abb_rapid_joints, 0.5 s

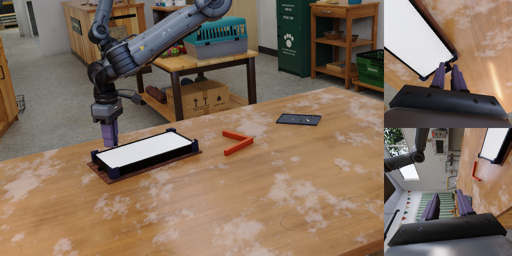R joints 15 54 -77 77 -54 61 -124, 144 -202 273, -27 96 -7, 20 -2 -98, 42. L joints 9 12 -23 66 -34 -61 9, 420 169 117, 5 -5 -100, 71 71 0, 19. Torso joints 726. Base. Camera 741 1370 583, -41 -84 -35, -88 47 -10
T_ROB_R: MoveAbsJ [15.2,54.3,-76.8,77.1,-53.8,60.6,-124.2], vmax, fine, tool0;
T_ROB_R: g_MoveTo 41.8;
T_ROB_L: MoveAbsJ [8.8,11.5,-23.2,65.8,-33.9,-61.4,8.6], vmax, fine, tool0;
T_ROB_L: g_MoveTo 18.9;
Set_torso [726.2];
Set_base [0.0,0.0,0.0];

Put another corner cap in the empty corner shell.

T_ROB_L: MoveAbsJ [17.5,8.0,-27.3,44.8,-25.8,-53.9,4.4], vmax, fine, tool0;
T_ROB_L: g_MoveTo 16.1;
Set_base [0.1,-0.1,0.0];
